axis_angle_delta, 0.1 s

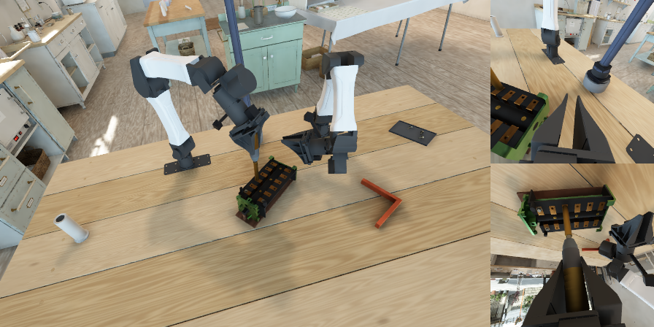R 298 -51 212, 42 44 -79, -73 68 -1, 30. L 194 85 127, -56 -76 -33, -79 61 -5, 16. Camera 820 -148 682, -70 9 -70, 23 97 -11

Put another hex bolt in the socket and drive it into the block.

right position: 0.0 0.0 0.0; gripper: 2.5
left position: 0.0 0.0 0.0
